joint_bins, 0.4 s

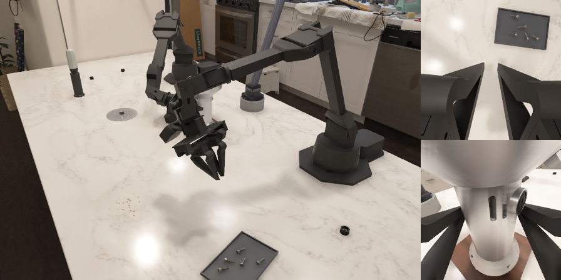R joints 46 44 86 89 80 -129, 262 35 83, -64 76 -13, 77 64 -1, 60. L joints 11 24 80 -24 91 126, 488 468 129, -15 44 -89, 93 38 3, 17. Camera 831 974 565, -47 -73 -49, -84 54 0

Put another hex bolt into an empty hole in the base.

128 128 128 128 128 128 217 103 186 69 103 155 122 65
